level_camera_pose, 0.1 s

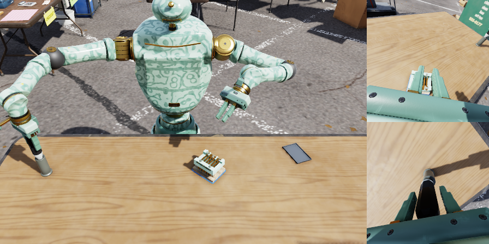R -593 762 803, 1 100 0, -81 1 58, 50. L 149 675 862, -58 54 -61, -72 0 69, 18. Base. Camera 1695, 0 63 78, 100 0 0
R352690451501600500419501558050 L537669466442554439428500569018 B500500500

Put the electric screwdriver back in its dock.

R352689451501600500419501558050
